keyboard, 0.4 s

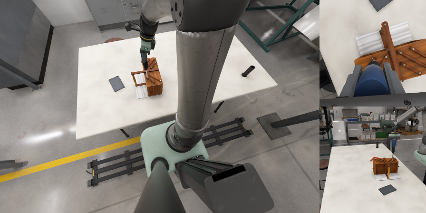R -94 447 501, -26 96 0, -1 0 100, 34. Base. Camera 787, 0 91 40, 100 0 0

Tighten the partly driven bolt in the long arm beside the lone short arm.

> f1 s2 x10
